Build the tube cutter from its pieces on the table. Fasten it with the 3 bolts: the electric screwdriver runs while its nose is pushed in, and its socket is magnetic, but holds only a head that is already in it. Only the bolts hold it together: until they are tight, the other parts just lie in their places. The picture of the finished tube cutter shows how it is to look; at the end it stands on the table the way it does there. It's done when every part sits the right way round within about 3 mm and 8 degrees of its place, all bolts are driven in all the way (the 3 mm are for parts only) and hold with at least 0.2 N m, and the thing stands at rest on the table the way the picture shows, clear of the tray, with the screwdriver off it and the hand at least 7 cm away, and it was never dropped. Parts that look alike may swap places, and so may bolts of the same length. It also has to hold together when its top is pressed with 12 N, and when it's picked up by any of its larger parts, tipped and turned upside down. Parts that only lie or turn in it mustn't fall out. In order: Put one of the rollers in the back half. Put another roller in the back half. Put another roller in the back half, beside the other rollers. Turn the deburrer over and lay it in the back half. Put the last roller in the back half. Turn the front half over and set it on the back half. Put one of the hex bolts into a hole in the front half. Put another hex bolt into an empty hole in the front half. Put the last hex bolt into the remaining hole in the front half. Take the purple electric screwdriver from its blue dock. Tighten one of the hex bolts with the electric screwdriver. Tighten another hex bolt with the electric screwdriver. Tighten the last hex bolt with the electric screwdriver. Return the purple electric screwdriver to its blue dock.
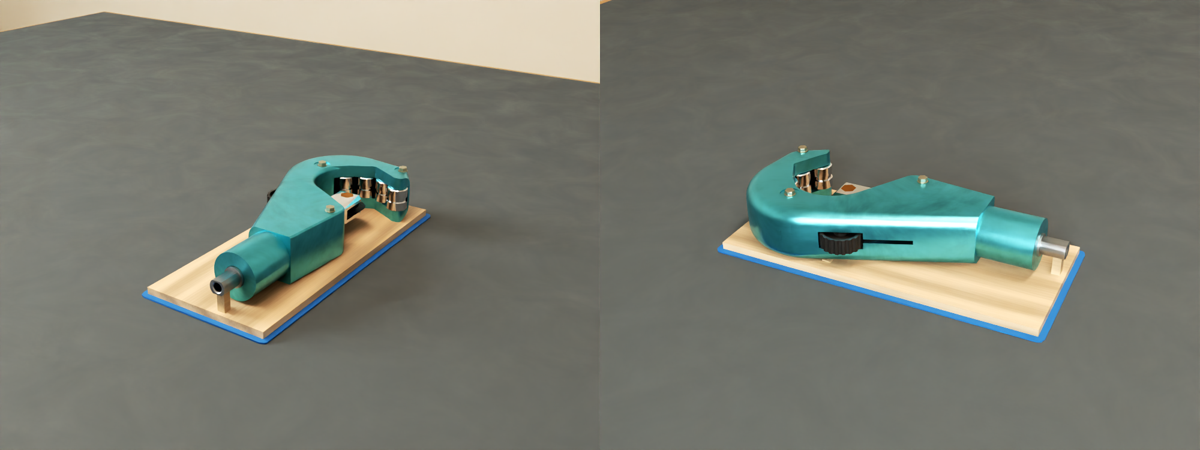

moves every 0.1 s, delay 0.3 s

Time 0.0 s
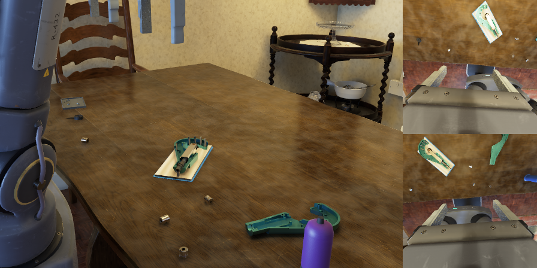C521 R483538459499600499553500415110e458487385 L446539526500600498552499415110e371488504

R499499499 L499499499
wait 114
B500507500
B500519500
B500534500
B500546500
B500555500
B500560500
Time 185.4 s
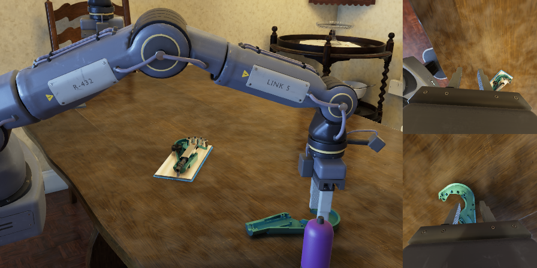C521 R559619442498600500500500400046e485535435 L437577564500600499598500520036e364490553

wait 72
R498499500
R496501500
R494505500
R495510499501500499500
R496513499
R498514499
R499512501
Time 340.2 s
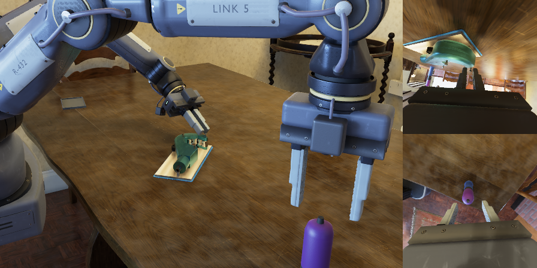C521 R537572369499600498588500453058e466518402 L505617543554556438571508570013e414533569

R498520502
R499522501
R499522500
R499522500
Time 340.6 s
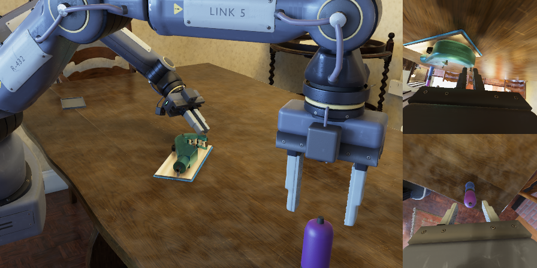C521 R536577371499600498588500453058e465516403 L505617543554556438571508570013e414533569

R499519500
R499518501
R499513501
R498509501
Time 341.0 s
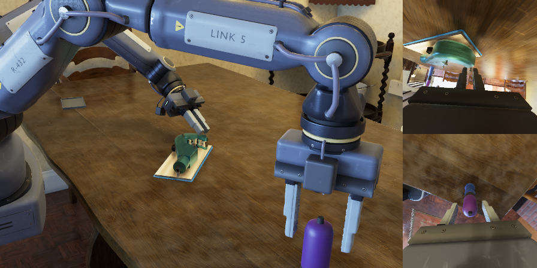C521 R537587371499600498588500453058e466517402 L505617543554556438571508570013e414533569

R498505500
hold
hold
R499498500500500500460
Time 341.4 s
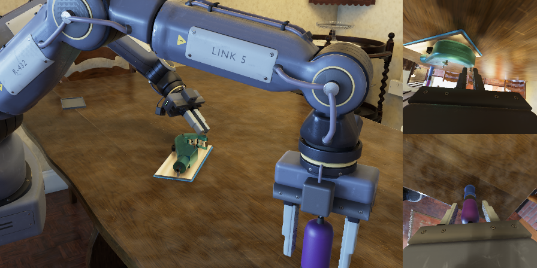C521 R537592371499600498588500453058e466518402 L505617543554556438571508570013e414533569

R499498500500500500460
R499499501500500500460
hold
R498499500500500500460
R498498500500500500460
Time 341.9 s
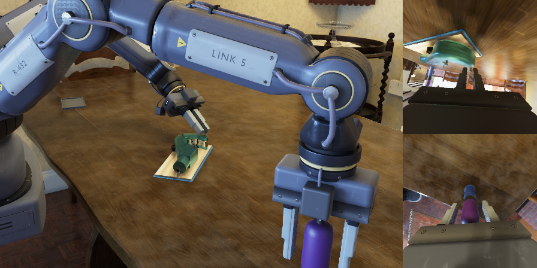C521 R537592371499600498588500453058e466518402 L505617543554556438571508570013e414533569

hold
hold
L498499501
hold
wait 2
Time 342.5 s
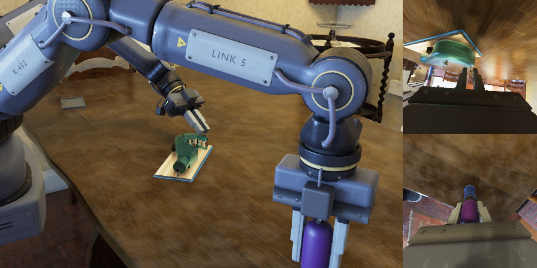C521 R537592371500600498588500453036e466518402 L505617543554556438571508570013e414533569

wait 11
R498495500 L499496500
R498488500 L498490500
R497476500500500500500 L495481501502501500500
R498463500 L488472503507502501500
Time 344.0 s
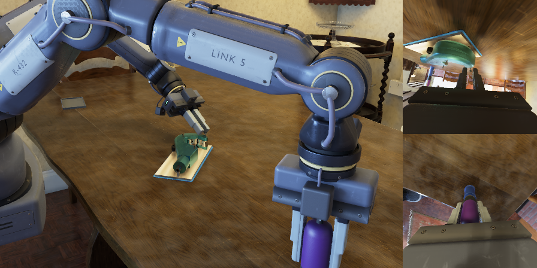C521 R537592371500600498588500453036e466518402 L505617543554556438571508570013e414533569

R498453501 L477469506513505503500
R499446502 L462472510518507505500
R498447507500503500500 L450481513521509507500
R494455518500508500500 L444488515521510508500
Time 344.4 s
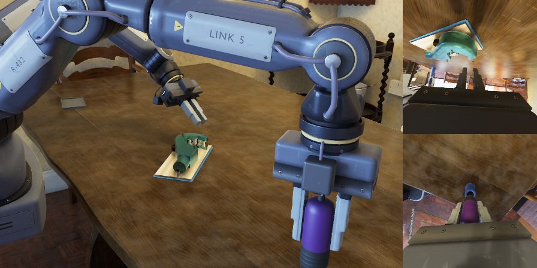C521 R536579371499600498588500453036e465516403 L501607544552563442573503568013e409522566

R490463531500513500500 L441493517521511509500
R486475541500515500500 L441497518520511509500
R485484548500515500500 L440499517520512510500
R485490551500514500500 L439500518520513511500
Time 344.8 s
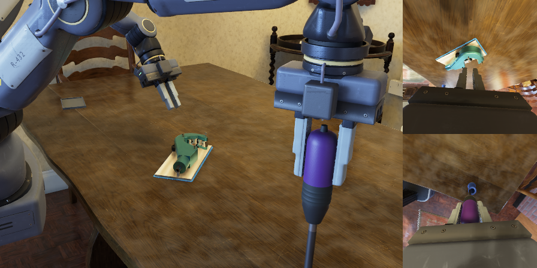C521 R535561377499600498583500444036e462511407 L479601551538582458582492557013e398504557

R485493551500513500500 L442501518518513511500
R485495553500513500500 L445501517517513511500
R484495554501513500500 L451501515516512511500
R483496552501513500500 L460501512514510511500
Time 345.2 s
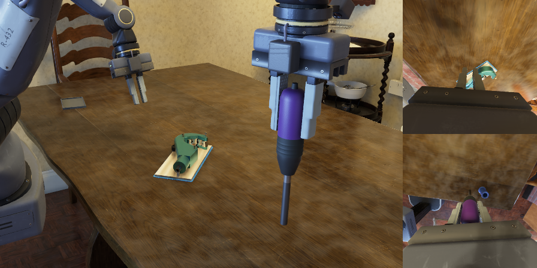C521 R529557398499600498570499429036e453500414 L456601558520595477591490539013e387495549

R483496552501513500500 L470501509511508509500
R483497553500513500500 L481501506508506507500
R484498552500512500500 L490501503504504505500
R485499552500512500500 L496500502
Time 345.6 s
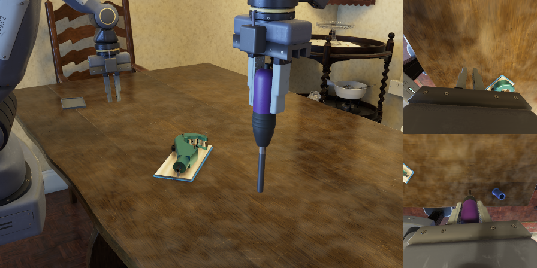C521 R524556420499600499555499417036e445494418 L439601563505600495597496524013e382491544

R485499552500512500500
R485500552500512500500
R484501554501513500500
R483502553501513500500
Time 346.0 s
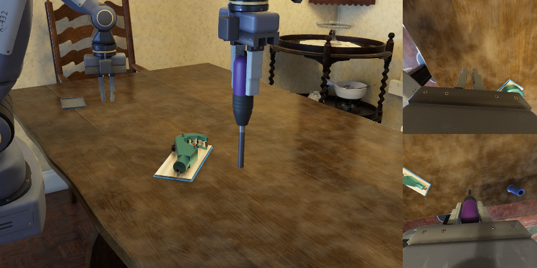C521 R518556442499600499540499408036e442492421 L437601564501600498598500520013e382491542

R483502552501512500500
R484503551500512500500
R484503552500512500500
R484504551500512500500
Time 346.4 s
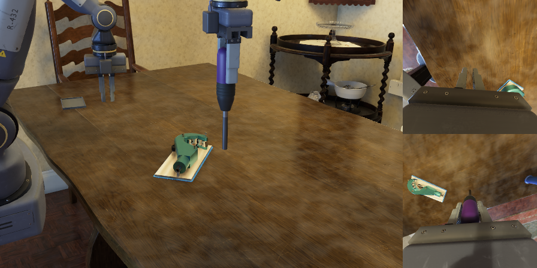C521 R512557464499600499523500403036e443492427 L437601564501600498598500520013e382491542

R485504550501512500500
R486505551501512500500
R486505551500512500500
R484506551500512500500
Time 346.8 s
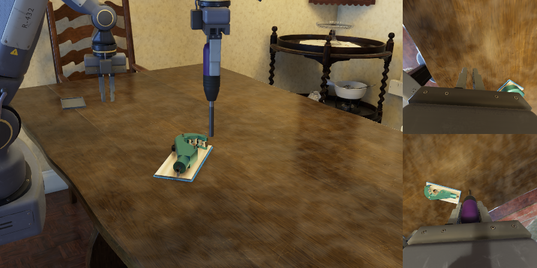C521 R507559483499600499507499400036e445492433 L437601564501600498598500520013e382491542

R483506551500513500500
R483507551501513500500
R485509550501513500500
R485512550500514500500
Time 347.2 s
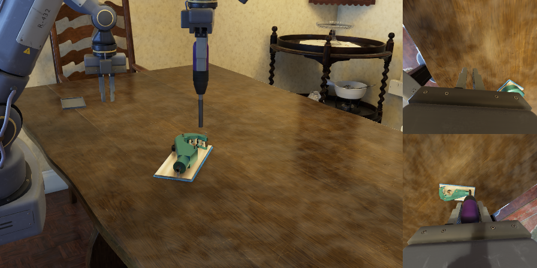C521 R502562505499600500490500401036e449494445 L437601565501600498598500520013e382491542

R486514547500514499500
R486516543500513499500
R488517535501512500500
R492519524501510500500
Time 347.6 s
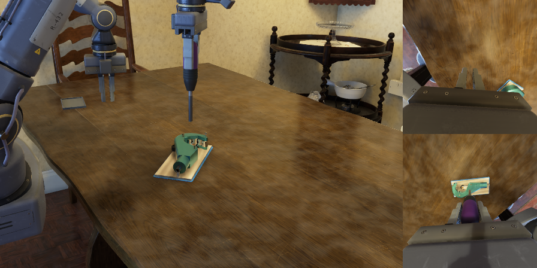C521 R496568529499600500468499405036e450501465 L437601565501600498598500520013e382491542

R495518513501507500500
R498514504500504500500
R499508500
hold
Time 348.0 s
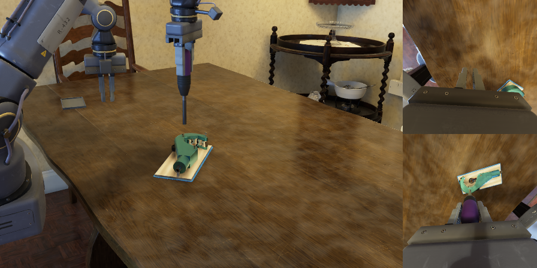C521 R492575540499600501455500411036e450505473 L437601565501600498598500520013e382491542

hold
L499499499501500500500
hold
hold
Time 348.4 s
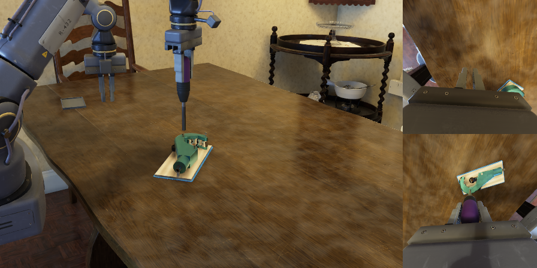C521 R492579540499600500453500412036e450506475 L437601565501600498598500520013e382491542

hold
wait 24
R498500499
R497502500500500499500
R497503500
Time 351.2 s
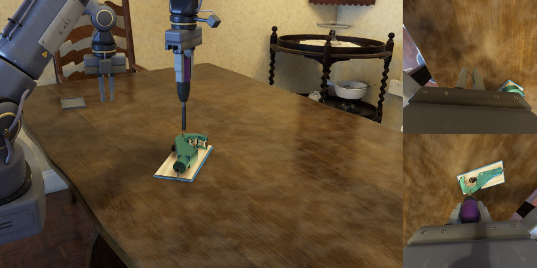C521 R492579540499600500453500412036e450506475 L437601565501600499598500520013e382490542

R496502501500500499500
R497503500500500499500
R498504500
R500504499
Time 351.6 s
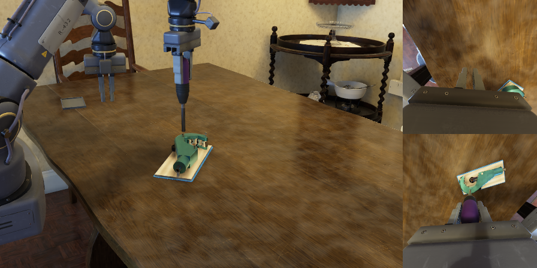C521 R492580540500600500453500412036e450506475 L437601565501600499598500520013e382490542

R500504499
R499498499
hold
hold
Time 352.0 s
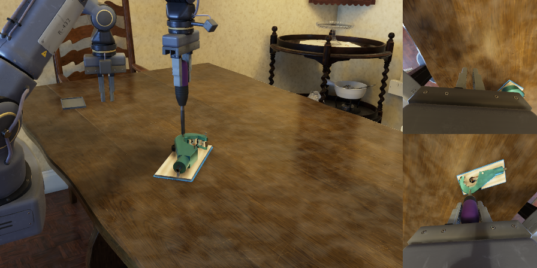C521 R491582541500600500453500412036e449506475 L437601565501600499598500520013e382490542

hold
hold
hold
hold
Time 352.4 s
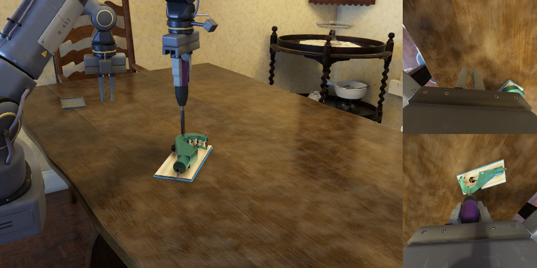C521 R491582541500600500453500412036e449506475 L437601565501600499598500520013e382490542

R500500499
R500503499
R500506499
R500506499
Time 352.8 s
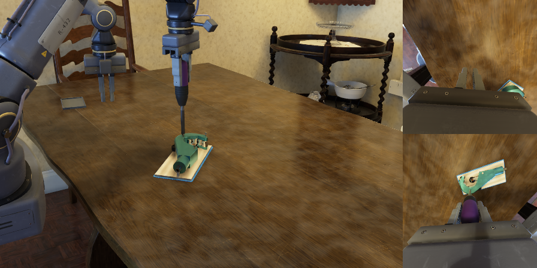C521 R491582541501600500453501412036e449506475 L437601565501600499598500520013e382490542

hold
R499504499
R499505500
hold
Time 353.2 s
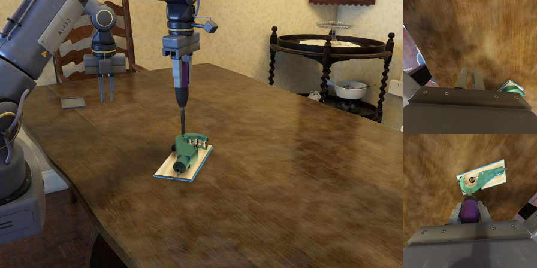C521 R491582541500600500453500412036e450506475 L437601565501600499598500520013e382490542

hold
hold
R500504499
R500505499
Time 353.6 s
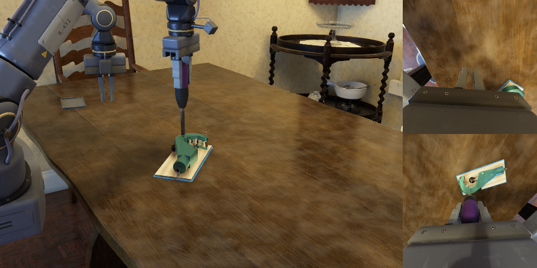C521 R491583541500600500453500412036e450506476 L437601565501600499598500520013e382490542

hold
hold
hold
R499505500
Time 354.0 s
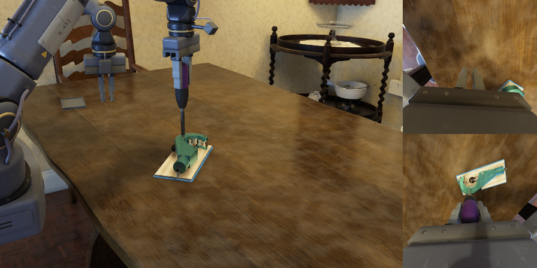C521 R491583541500600500453500412036e450506476 L437601565501600499598500520013e382490542

hold
hold
R500505499
hold
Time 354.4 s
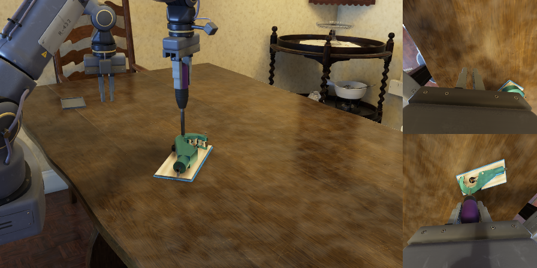C521 R491583541500600500453500412036e450507476 L437601565501600499598500520013e382490542

hold
hold
hold
hold
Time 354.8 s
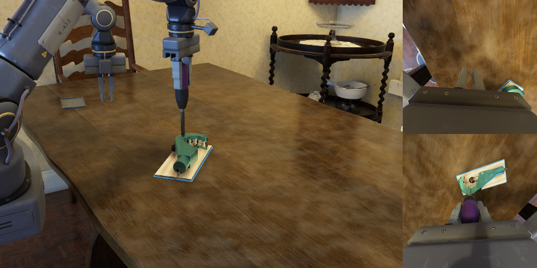C521 R491584541500600500453500412036e450507476 L437601565501600499598500520013e382490542

R500505500
hold
hold
R500505499
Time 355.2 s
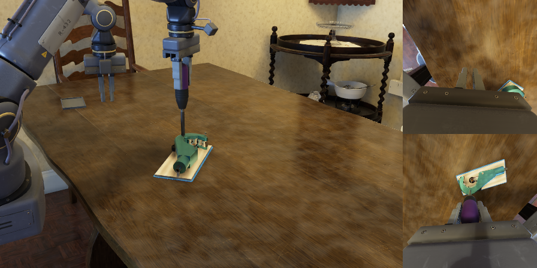C521 R491584541500600500453500412036e450507476 L437601565501600499598500520013e382490542

hold
hold
R499505499
hold
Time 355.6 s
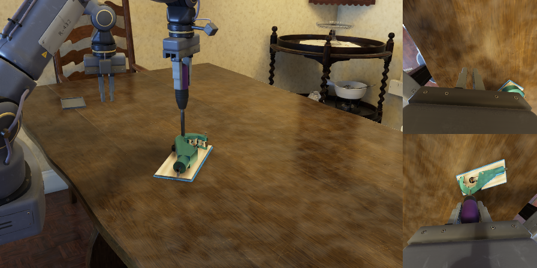C521 R491584541500600500453500412036e450507476 L437601565501600499598500520013e382490542

hold
R500505500
hold
hold
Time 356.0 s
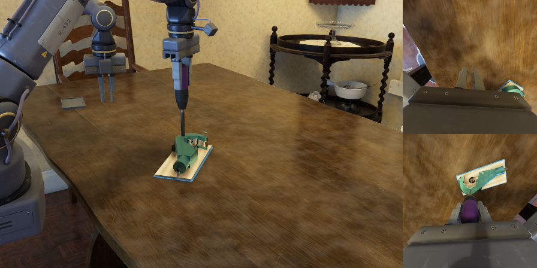C521 R491584541500600500453500412036e450507476 L437601565501600499598500520013e382490542

R499506499
hold
R500505499
hold
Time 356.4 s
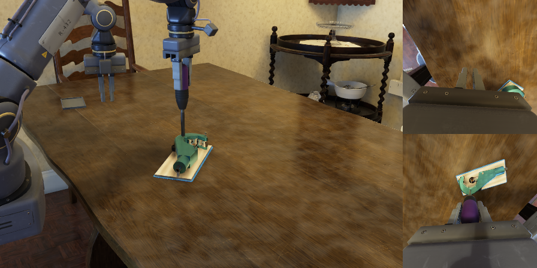C521 R491584541500600500453500412036e450507476 L437601565501600499598500520013e382490542

hold
hold
R499505500
hold
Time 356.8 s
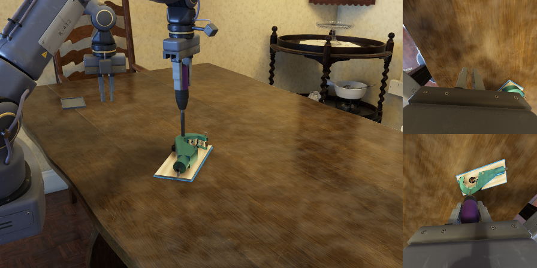C521 R491584541500600500453500412036e450507476 L437601565501600499598500520013e382491542

hold
R500506499
hold
hold
